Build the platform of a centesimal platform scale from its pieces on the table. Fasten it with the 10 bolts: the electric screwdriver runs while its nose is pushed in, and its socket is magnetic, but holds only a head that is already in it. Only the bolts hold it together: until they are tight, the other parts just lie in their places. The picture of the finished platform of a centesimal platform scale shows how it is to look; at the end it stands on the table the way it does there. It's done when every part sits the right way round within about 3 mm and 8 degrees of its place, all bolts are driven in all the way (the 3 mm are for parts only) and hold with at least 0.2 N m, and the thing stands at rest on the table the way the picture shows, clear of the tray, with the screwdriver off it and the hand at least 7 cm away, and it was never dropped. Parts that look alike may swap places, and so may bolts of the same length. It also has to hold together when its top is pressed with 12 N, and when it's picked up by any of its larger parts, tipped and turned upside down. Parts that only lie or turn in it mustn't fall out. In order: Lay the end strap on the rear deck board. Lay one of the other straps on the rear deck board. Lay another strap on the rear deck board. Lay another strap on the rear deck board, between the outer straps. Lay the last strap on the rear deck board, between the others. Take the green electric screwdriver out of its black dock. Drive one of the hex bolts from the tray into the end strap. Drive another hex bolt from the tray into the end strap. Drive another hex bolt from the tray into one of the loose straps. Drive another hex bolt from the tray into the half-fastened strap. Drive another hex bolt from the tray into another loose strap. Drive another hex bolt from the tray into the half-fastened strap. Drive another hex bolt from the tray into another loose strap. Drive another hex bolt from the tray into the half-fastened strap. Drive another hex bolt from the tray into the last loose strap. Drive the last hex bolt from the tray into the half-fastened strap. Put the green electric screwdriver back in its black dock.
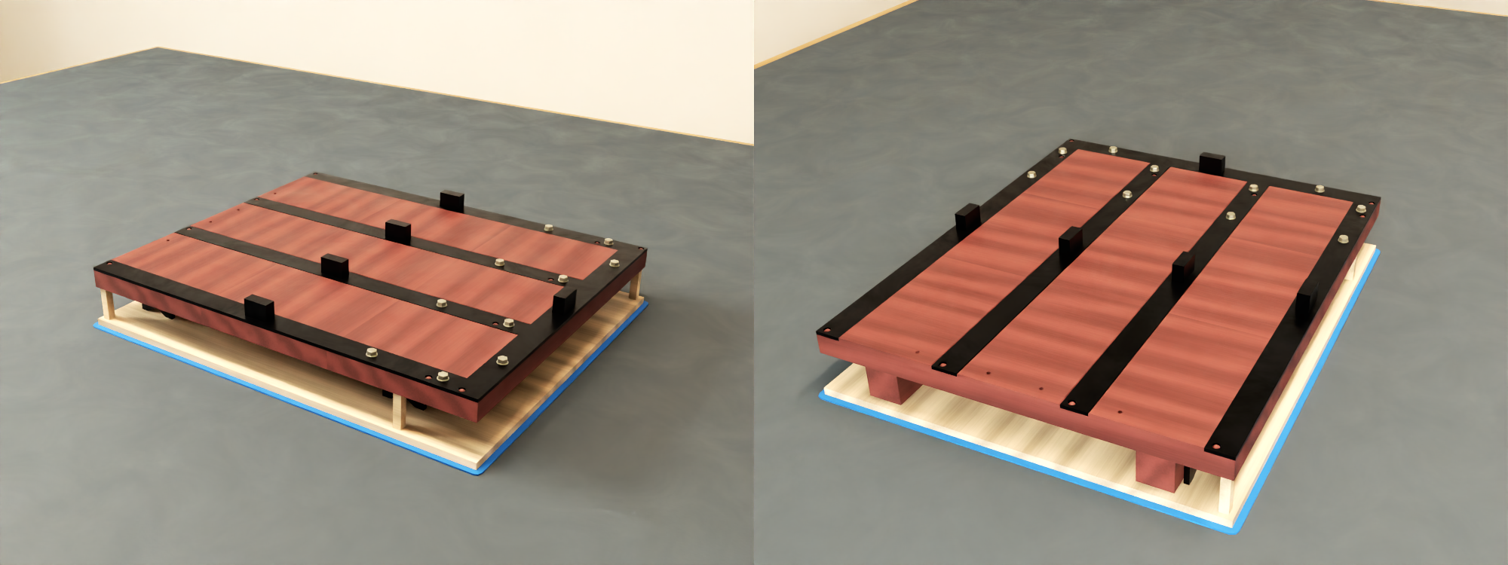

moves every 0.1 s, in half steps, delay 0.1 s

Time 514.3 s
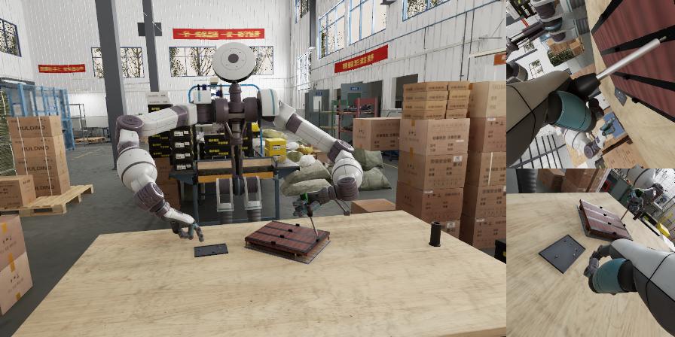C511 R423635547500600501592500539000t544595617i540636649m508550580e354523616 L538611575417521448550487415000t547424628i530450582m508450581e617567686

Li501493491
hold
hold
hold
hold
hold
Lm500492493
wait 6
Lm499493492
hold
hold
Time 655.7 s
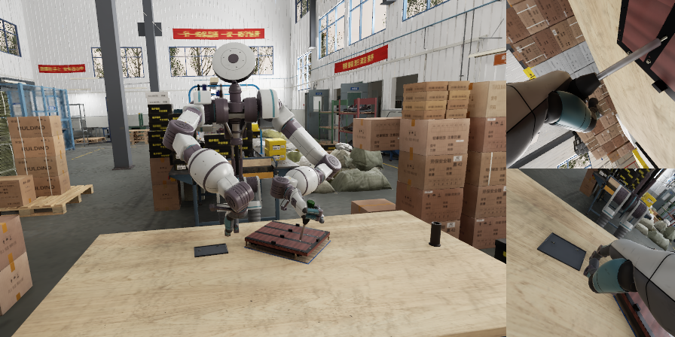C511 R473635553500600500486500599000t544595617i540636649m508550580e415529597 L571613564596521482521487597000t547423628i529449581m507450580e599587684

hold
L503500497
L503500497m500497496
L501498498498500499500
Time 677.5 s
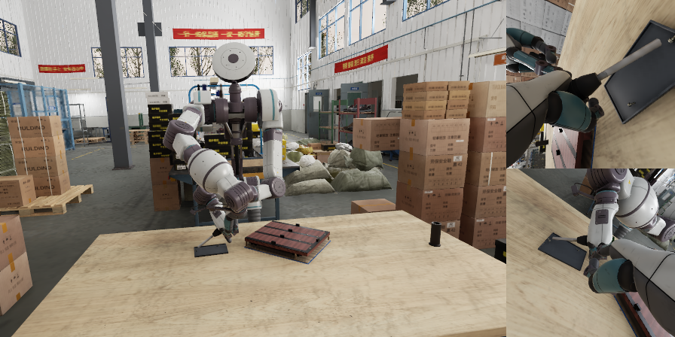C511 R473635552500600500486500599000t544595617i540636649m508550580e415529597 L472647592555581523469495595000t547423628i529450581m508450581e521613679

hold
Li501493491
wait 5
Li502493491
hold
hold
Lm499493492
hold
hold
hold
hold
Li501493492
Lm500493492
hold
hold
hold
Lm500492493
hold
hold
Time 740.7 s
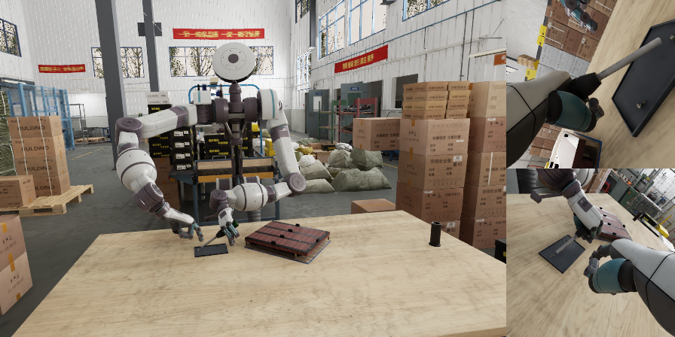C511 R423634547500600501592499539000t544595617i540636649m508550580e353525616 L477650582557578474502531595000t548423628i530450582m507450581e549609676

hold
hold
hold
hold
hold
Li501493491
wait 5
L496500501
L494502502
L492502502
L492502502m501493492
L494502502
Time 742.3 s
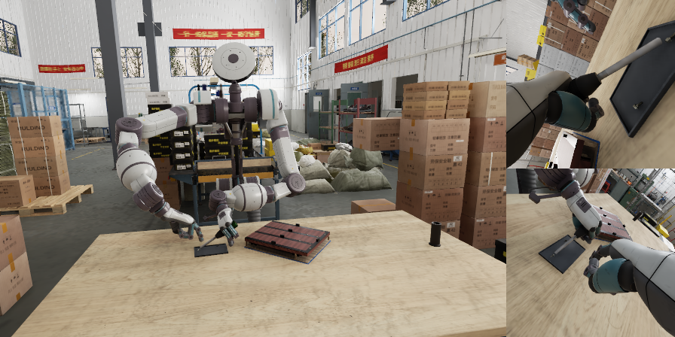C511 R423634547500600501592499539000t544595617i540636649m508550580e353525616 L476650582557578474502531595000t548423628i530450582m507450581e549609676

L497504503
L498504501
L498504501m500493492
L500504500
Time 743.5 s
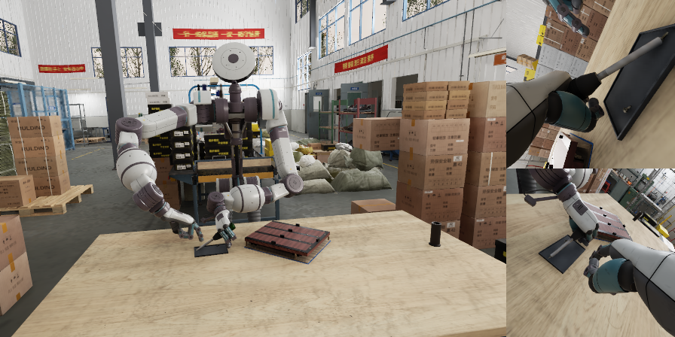C511 R423634547500600501592499539000t544595617i540636649m508550580e353525616 L473653582556578474502531595000t548423628i530450581m507450581e546610676

L494500500
L494498502m500493492
L496498501
hold
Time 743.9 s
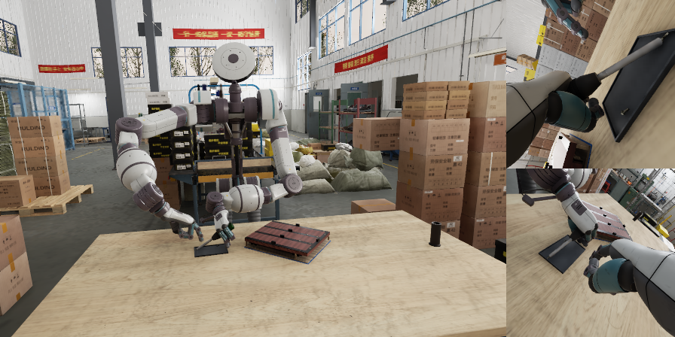C511 R423634547500600501592499539000t544595617i540636649m508550580e353525616 L472653583556578474502531595000t547423628i529450582m507450581e545610676

L498496499i501493491
hold
L498496501
L498496501i502493491
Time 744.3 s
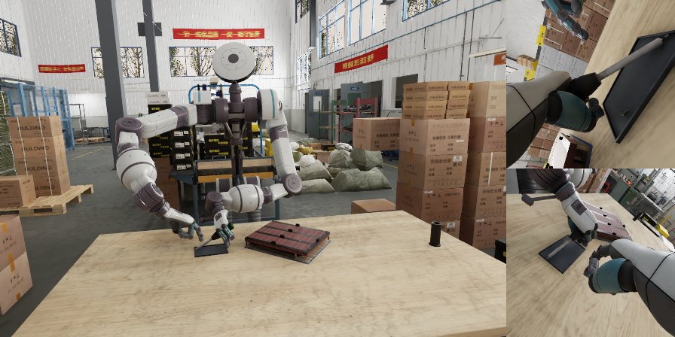C511 R423634547500600501592499539000t544595617i540636649m508550580e353525616 L472652582556578473502531595000t547423628i529450582m507450581e544610676

L500494500m501493492
L504488499
L506486500
L507484502
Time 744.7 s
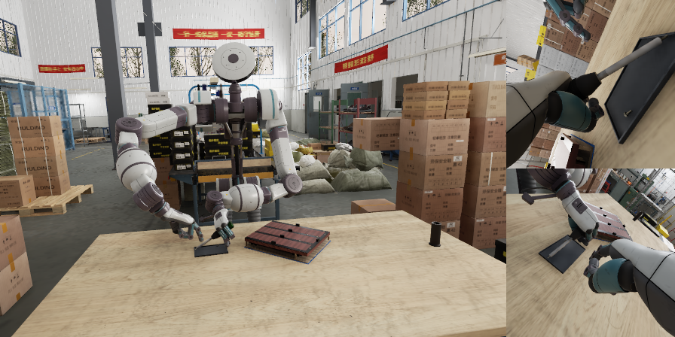C511 R423634547500600501592499539000t544595617i540636649m508550580e353525616 L472651582556578473502531595000t548423628i530450581m508450581e544610675

L507486502e511494493
L506488500
L504492499m500493492
hold
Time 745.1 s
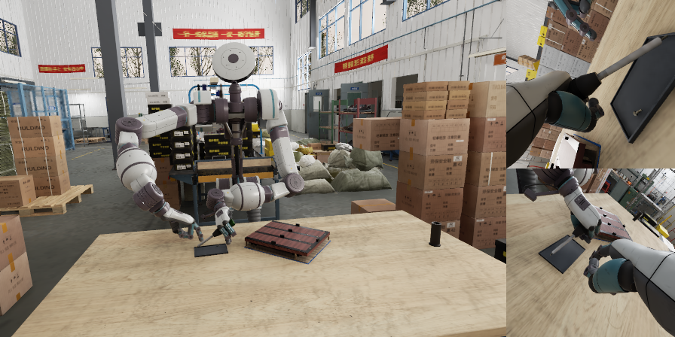C511 R423634547500600501592500539000t544595617i540636649m508550580e353525617 L474648582556578473502531595000t548423628i530450581m508450581e547609674

hold
hold
hold
Lm499493492
hold
Li501493492
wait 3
Lm500493492
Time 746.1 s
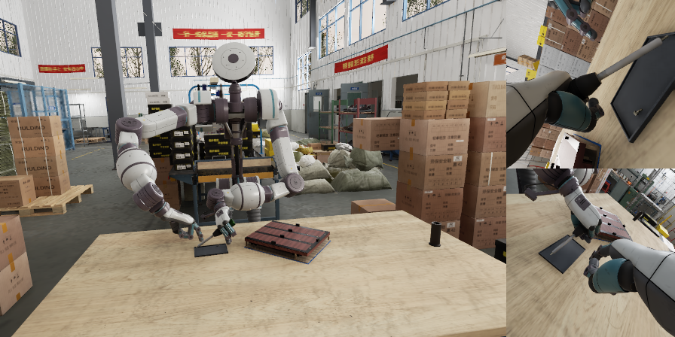C511 R423634547500600501592499539000t544595617i540636649m508550580e353525616 L474648583557578474502531595000t548423628i530450582m507450581e547609675

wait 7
Lm501493492
hold
hold
hold
L500490500502502499500
L501476496506502498500i500493491
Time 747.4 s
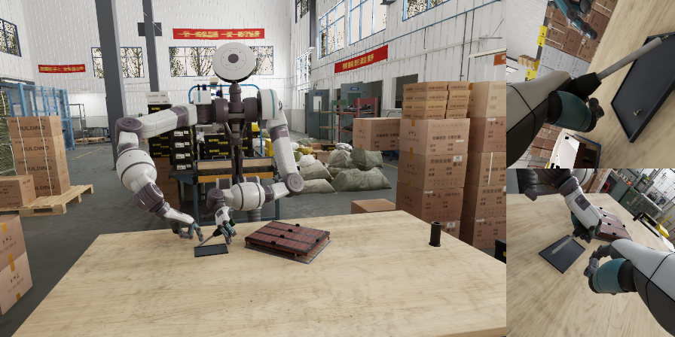C511 R423634547500600501592499539000t544595617i540636649m508550580e353525616 L474648583557578474502531595000t548423628i530450582m508450581e547609675

L512462484511504493500
L532452471515508488500m500493492
L558448460519510485500
L581446454520510482500i501493491e557458458
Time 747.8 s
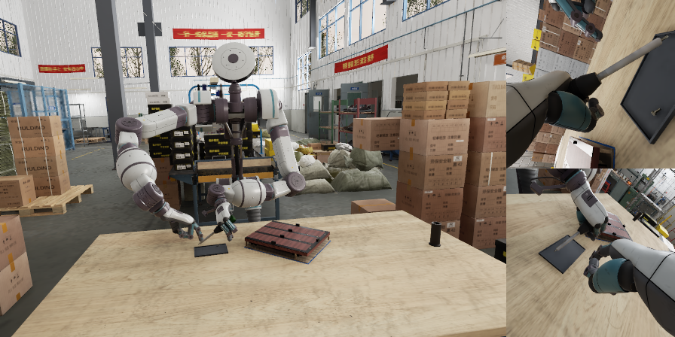C511 R423634547500600501592499539000t544595617i540636649m508550580e353525616 L477641580560576476508524597000t548423628i529450582m508450581e549606671

L593448451520508482500
L597452452516508481500
L595458452514506482500
L593460453512506482500m499493492e557454475
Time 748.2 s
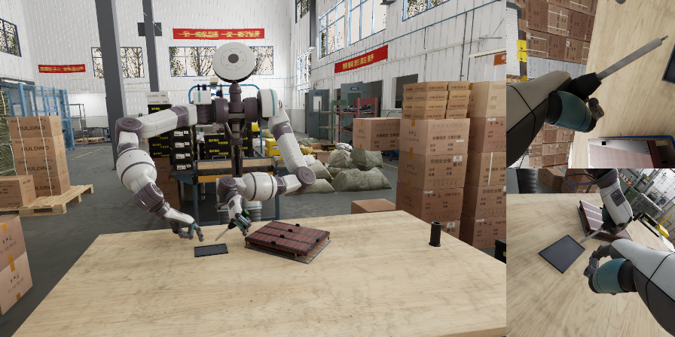C511 R423634547500600501592499539000t544595617i540636649m508550580e353525616 L496631570570570482517509598000t548423628i529450582m508450581e561598663

L591460453510504483500
L592462457510504483500
L593468461508504483500
L595470461506504484500i502493491e556458492
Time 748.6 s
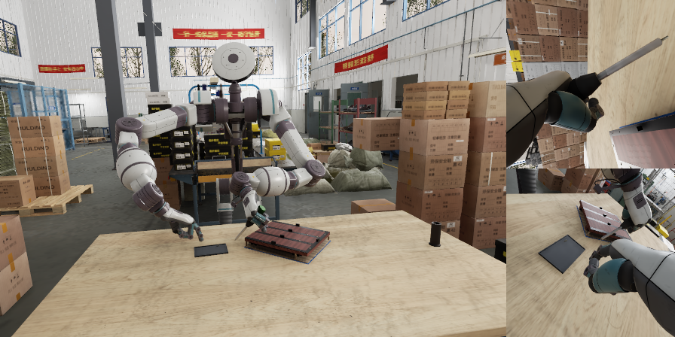C511 R423634547500600501592499539000t544595617i540636649m508550580e353525617 L515623560578560484521498598000t548423628i529450582m507450581e573588659

L593474461506504484500
L591474462504504484500
L589474462502504483500m500493492
L590474464502504483500e546462500
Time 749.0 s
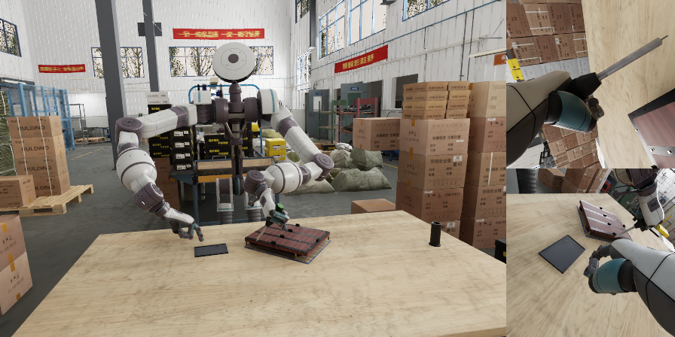C511 R423634547500600501592500539000t544595617i540636649m508550580e353525616 L536617552585550484523491597000t548423628i530450582m507450581e584580658

L590476466502504483500
L591476468500504484500m501493491
L585480470498502484500
L577486472495502483500e530472505
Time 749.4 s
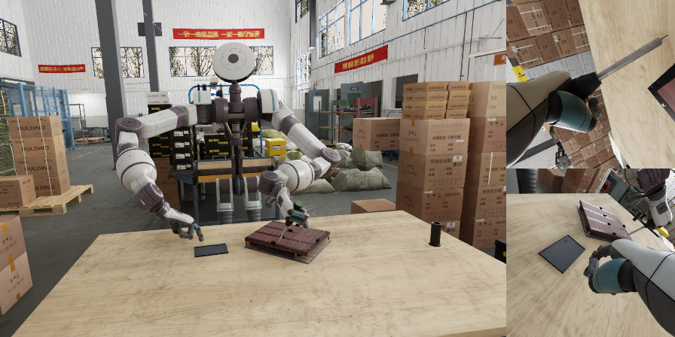C511 R423634547500600501592499539000t544595617i540636649m508550580e353525616 L555611544591537482524487596000t548423628i530450582m508450581e592573658

L564494477495502483500
L546500486494504485500m500493492
L524510496495502489500i501493491
L509514502497502495500
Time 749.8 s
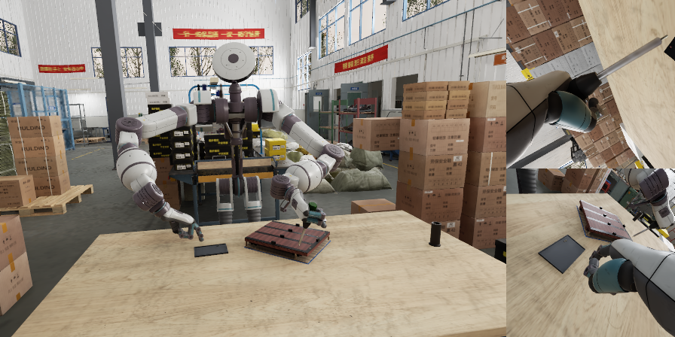C511 R423634547500600501592500539000t544595617i540636649m508550580e353525617 L569609539595525480523487596000t548423628i530450581m508450581e597569659

L499510502
hold
L498502501m499493492
hold
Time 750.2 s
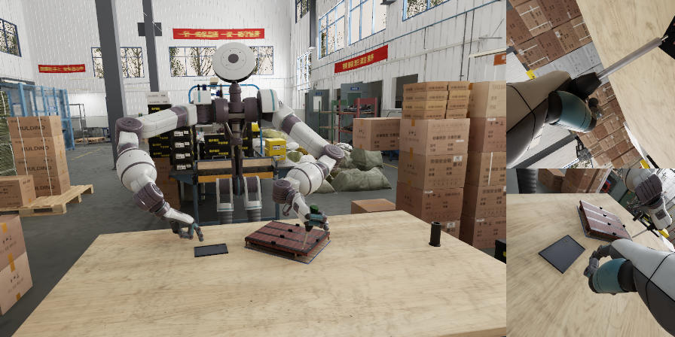C511 R423634547500600501592500539000t544595617i540636649m508550580e353525616 L570611539595521479524488596000t548423628i530450581m508450581e597570660

hold
hold
L500498500500500500500
Li500493491
hold
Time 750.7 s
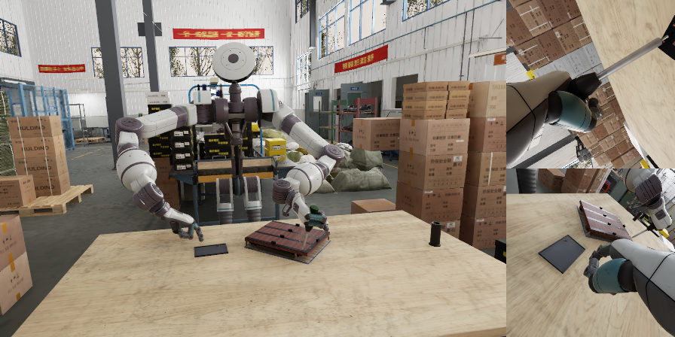C511 R423634547500600501592499539000t544595617i540636649m508550580e353525616 L570611539596521479524488596000t548423628i530450581m507450581e597570660

hold
hold
hold
Li501493491m501493492
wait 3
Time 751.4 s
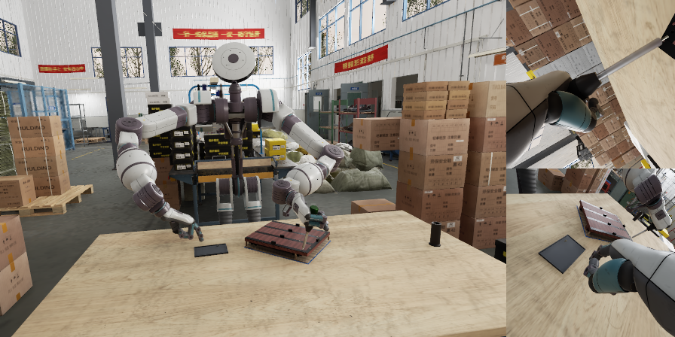C511 R423634547500600501592499539000t544595617i540636649m508550580e353525616 L570611539596521479524488596000t548423628i529450582m508450581e597570660

hold
Li502493491
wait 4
Lm499492492
hold
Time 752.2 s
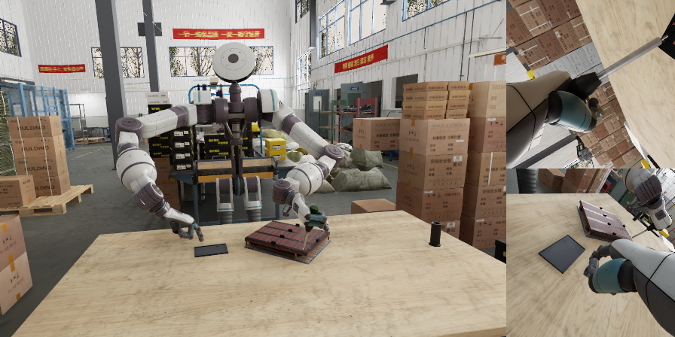C511 R423634547500600501592499539000t544595617i540636649m508550580e353525616 L570611539596521479524488596000t548423628i530450581m508450581e597570660

Li501493492
hold
hold
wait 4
Lm500493492
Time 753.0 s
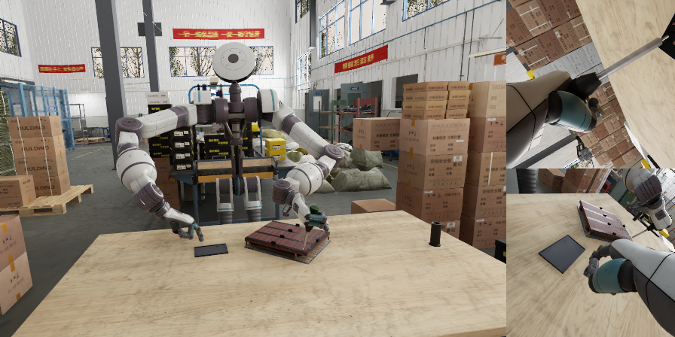C511 R423634547500600501592499539000t544595617i540636649m508550580e353525616 L570611539596521479524488596000t548423628i530450582m507450581e597570660

hold
hold
Li500493491
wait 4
Li501493491m501493492
hold
hold
L499500502
L497502505
L497506505i502493491
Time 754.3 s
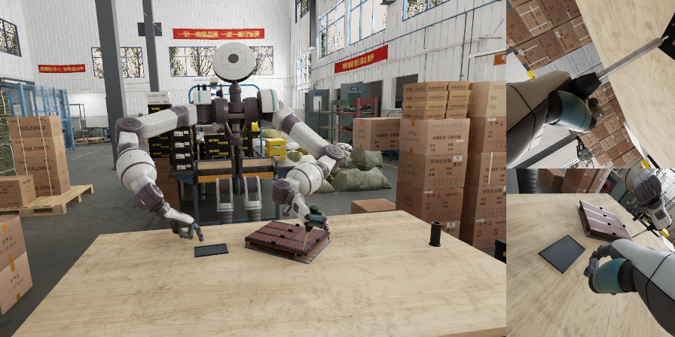C511 R423634547500600501592499539000t544595617i540636649m508550580e353525616 L570612540596521479524488596000t548423628i529450582m508450581e597570660

L497506503m500493492
L498504501
L498502501
L500502500
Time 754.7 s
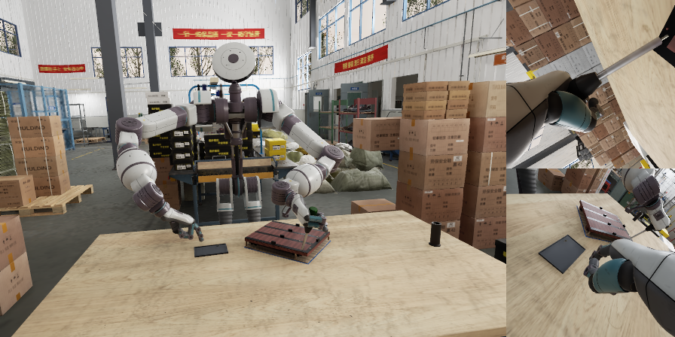C511 R423634547500600501592499539000t544595617i540636649m508550580e353525616 L570613540596521479524488596000t548423628i530450582m508450581e596571660

L501502498
L503502497
L501502498
L501502498i501493492m499493492
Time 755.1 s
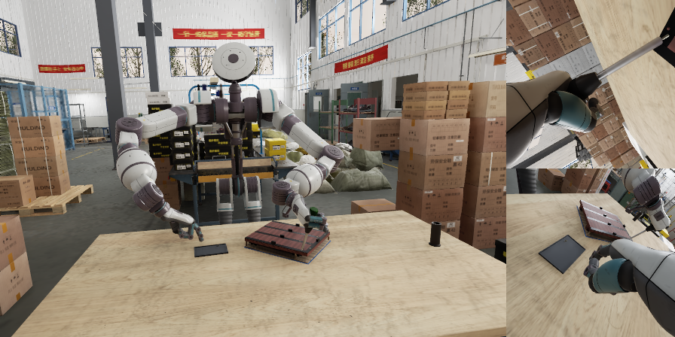C511 R423634547500600501592499539000t544595617i540636649m508550580e353525616 L570613540595522479524488596000t548423628i530450581m508450581e596571660

L503500495
L497496503495500495500
L489488515487500491500
L483482523482500488500
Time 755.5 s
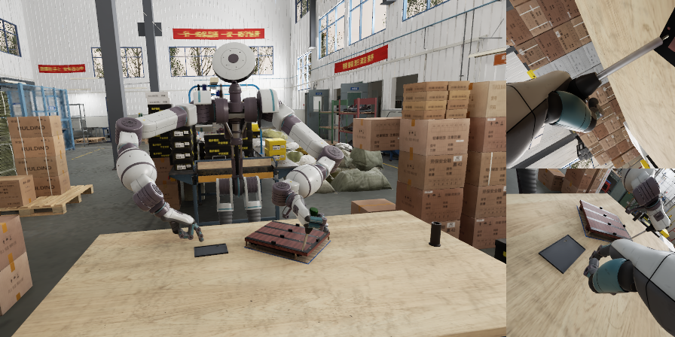C511 R423635547500600501592499539000t544595617i540636649m508550580e353526616 L570613540596519479523489597000t548423628i530450582m507450581e596571660

L482482525482500488500m500493492
L482488525482500488500e497508503
L482490525482500488500i500493491
L480492526482500486500
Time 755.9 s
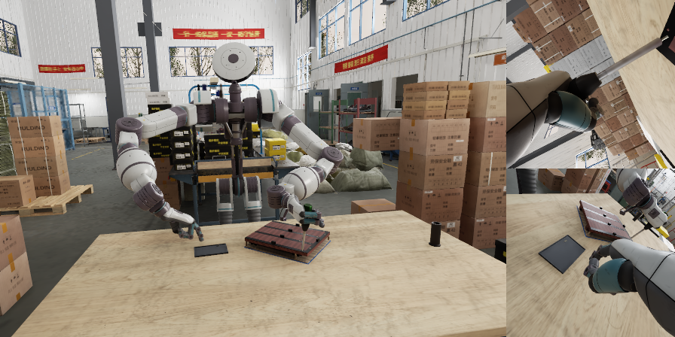C511 R423634547500600501592499539000t544595617i540636649m508550580e353525616 L567609544597510477523499597000t548423628i530450582m507450581e596573662

L480490526482498488500
L487494520487498491500
Li501493491
hold
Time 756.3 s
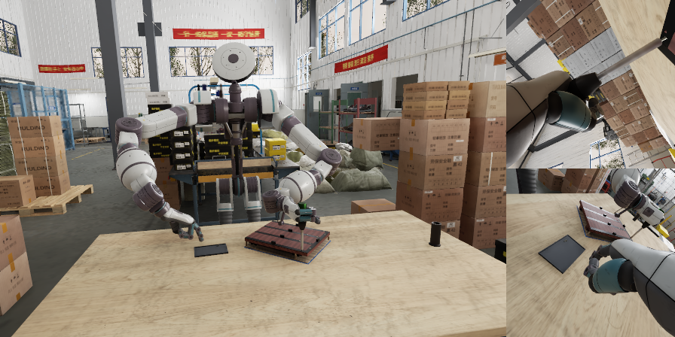C511 R423634547500600501592499539000t544595617i540636649m508550580e353525616 L563607550597498477523509597000t548423628i529450582m507450581e595576663

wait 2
Lm501493492
L500502500
L500508500i502493491
L498510501
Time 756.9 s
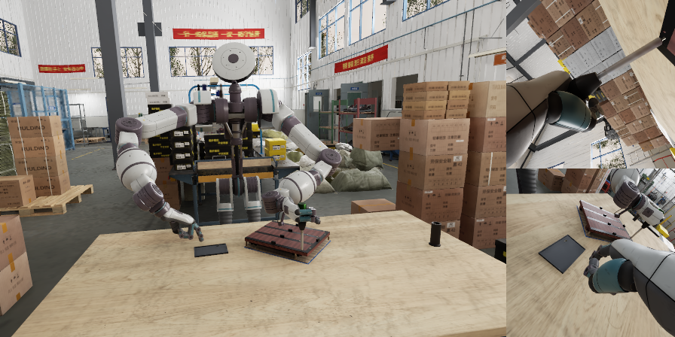C511 R423634547500600501592499539000t544595617i540636649m508550580e353525616 L563608549597497477523509597000t548423628i529450582m508450581e594576663

L499514502
hold
hold
Lm500493492
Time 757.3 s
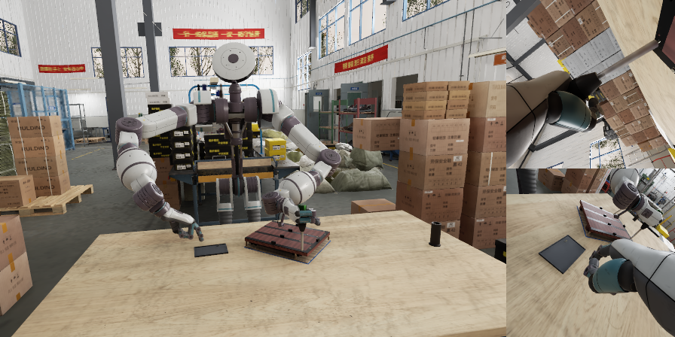C511 R423634548500600501592499539000t544595617i540636649m508550580e353526616 L563609550597498477523509597000t548423628i530450582m508450581e594577663

L498508499i501493491
L498508499
hold
L498508501
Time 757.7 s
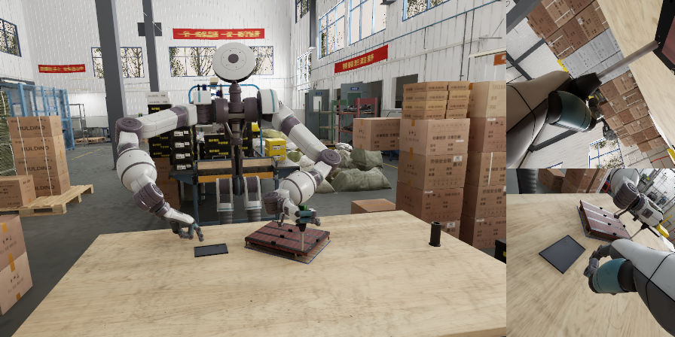C511 R423635548500600501592499539000t544595617i540636649m508550580e353526616 L563609550597499477523509597000t548423628i530450582m508450581e594577663

hold
hold
hold
L498508499
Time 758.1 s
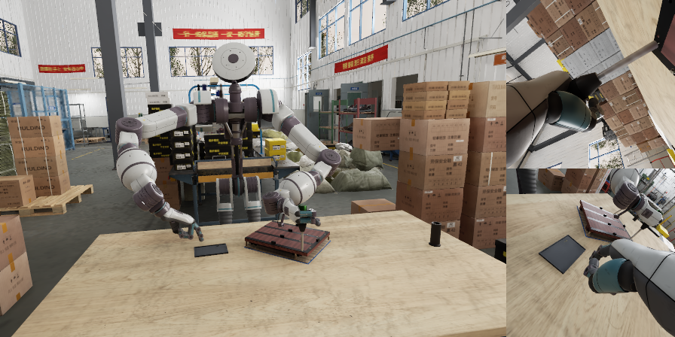C511 R423634548500600501592499539000t544595617i540636649m508550580e353526616 L563610550597499477523509597000t548423628i530450582m508450581e594577663

hold
L496508501
L496508501
hold
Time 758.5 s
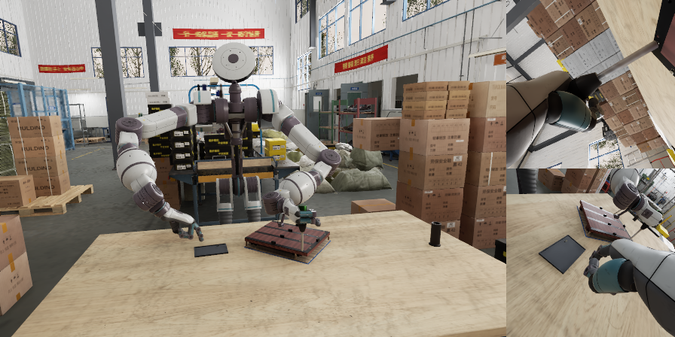C511 R423634548500600501592499539000t544595617i540636649m508550580e353526616 L563610550597499477523509597000t548423628i530450582m508450581e594577663

L498510501
hold
hold
hold
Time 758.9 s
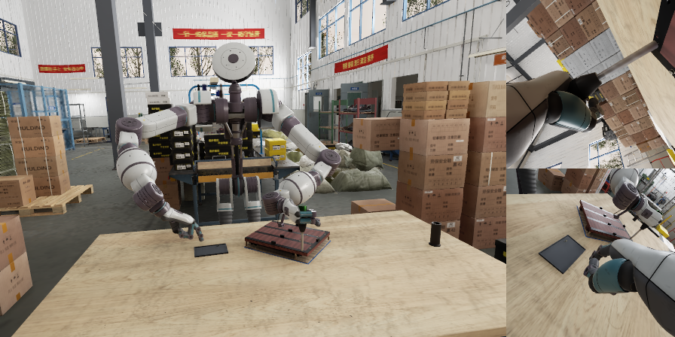C511 R423634548500600501592499539000t544595617i540636649m508550580e353525616 L563610550597499477523509597000t548423628i530450582m508450581e594577663

hold
hold
Lm500493491
L496508499
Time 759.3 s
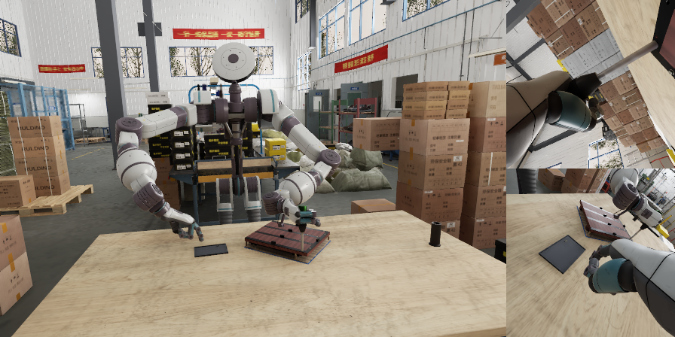C511 R423634548500600501592499539000t544595617i540636649m508550580e353526616 L563610550597499477523509597000t548423628i530450582m508450581e594577664

L496510499
hold
Lm500493492
hold
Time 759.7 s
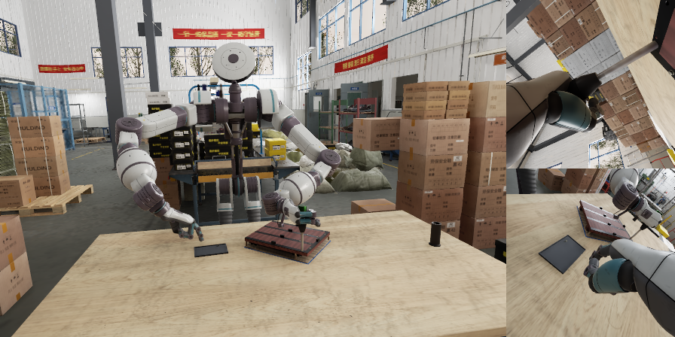C511 R423634548500600500592500539000t544595617i540636649m508550580e353525616 L563610550597499477523509597000t548423628i530450582m507450581e593577663

L498510501
Li501491491
Lm500492492
hold
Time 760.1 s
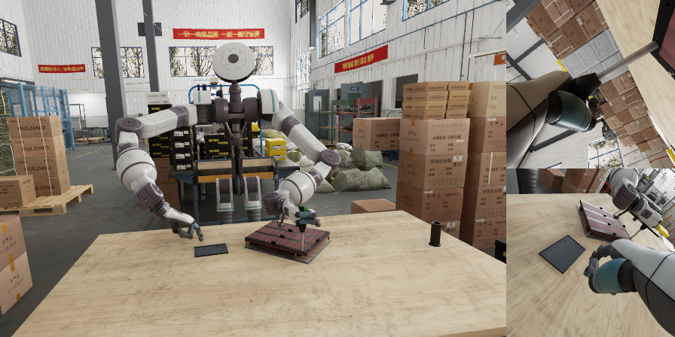C511 R423634548500600501592500539000t544595617i540636649m508550580e353525616 L563610550597499477523509597000t548423628i530450582m507450580e593577663

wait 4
Lm500492493
Li502492491
hold
hold
Lm501492492
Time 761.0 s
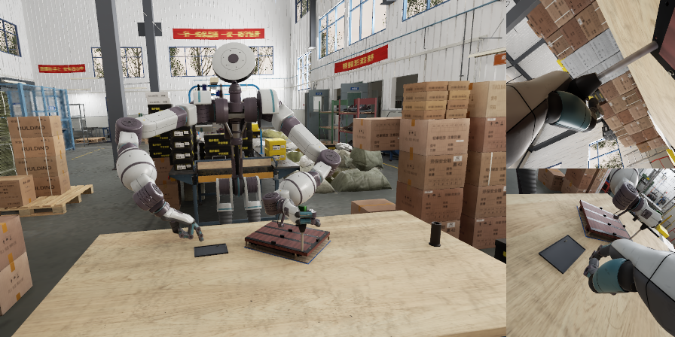C511 R423634548500600501592500539000t544595617i540636649m508550580e353525616 L563610550597499477523509597000t548423628i530450582m507450581e593577663

hold
hold
hold
hold
hold
hold
hold
hold
hold
hold
hold
hold
hold
Lm500492492
hold
hold
hold
hold
hold
hold
Li501492491
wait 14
Lm500493492
hold
hold
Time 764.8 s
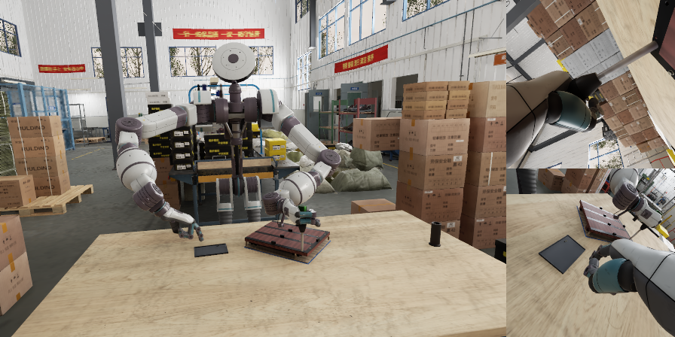C511 R423634548500600500592500539000t544595617i540636649m508550580e353525616 L563610550597499477523509597000t548423628i530450582m507450581e594577663

hold
hold
hold
hold
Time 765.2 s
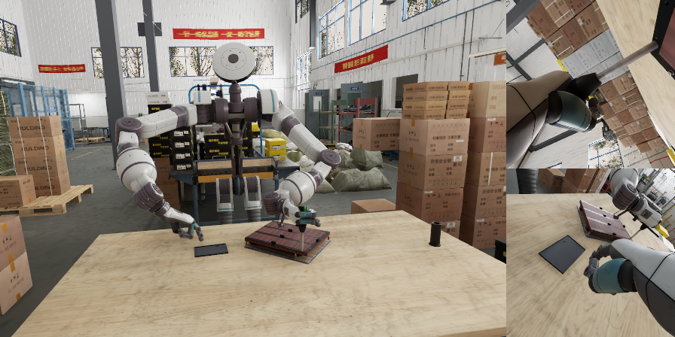C511 R423634548500600500592500539000t544595617i540636649m508550580e353525616 L563610550597499477523509597000t548423628i530450582m507450581e594577663

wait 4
Li502492491
hold
hold
hold
L498506501
L498486501
L496464499501504498500
L483448498499514498500
L466438503498522499500i501493492
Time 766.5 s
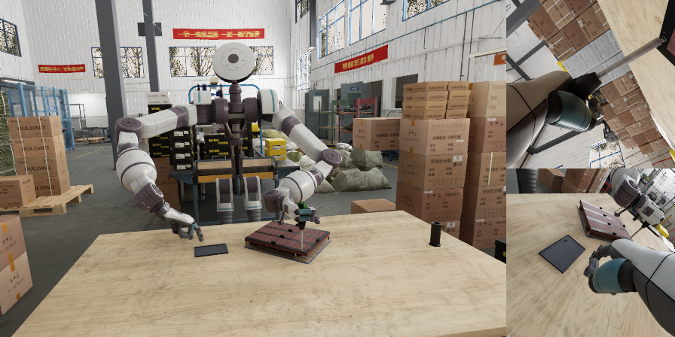C511 R423634547500600501592500539000t544595617i540636649m508550580e353526616 L562606549597498474526508596000t548423628i530450582m508450581e595576664

L436454517499528498500e524478504
L411470525500532500500i501492491
L398482529500532500500
L394488530500528500500e491504496
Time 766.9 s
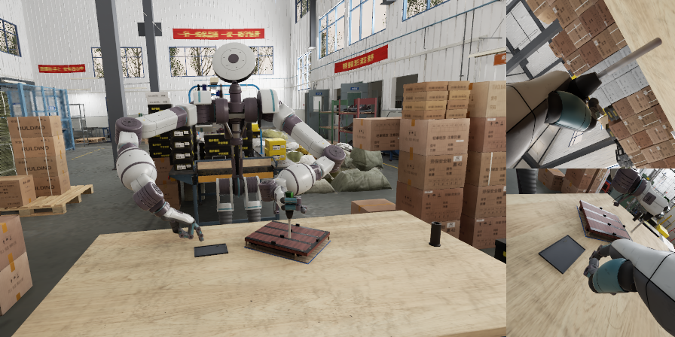C511 R423634547500600501592500539000t544595617i540636649m508550580e352525616 L547596552589497455545509589000t548423628i530450582m508450581e600572665

L393496534498526501500
L395498534498526501500e483508492
L395504534500528500500
L394500530500528500500
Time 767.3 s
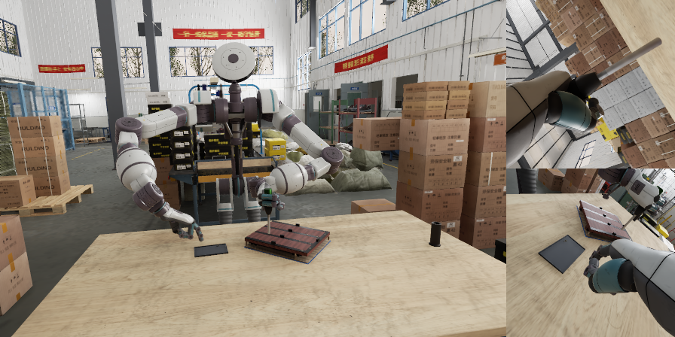C511 R423634547500600501592499539000t544595617i540636649m508550580e353525616 L524595558579496438562509578000t548423628i530450582m508450581e597574664

L394506530501526502500e474514486
L397510531501526502500
L394512530500526500500e469514483
L393516532502526499500
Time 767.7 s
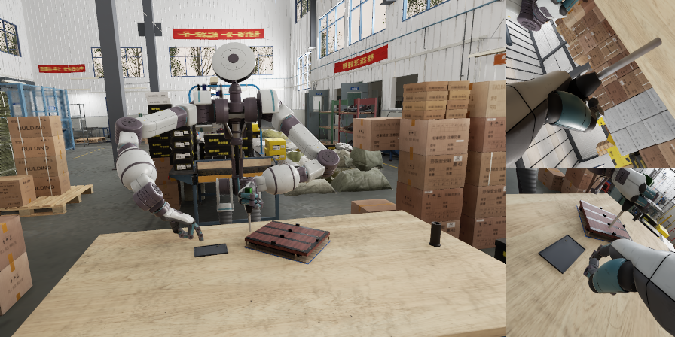C511 R423634547500600501592500539000t544595617i540636649m508550580e353525616 L502596564565496424576509565000t548423628i530450582m508450581e592577661

L389518535502528499500e461518483
L390522537502528501500
L392528537501528502500e461516483
L397534533501528502500
